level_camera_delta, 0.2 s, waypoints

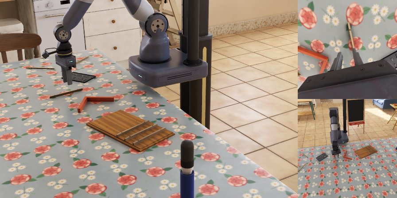R -393 701 1860, 0 100 0, -60 0 80, 33. Base. Camera 773, -1 40 92, 100 3 0

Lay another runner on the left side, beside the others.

R493514519500504500500
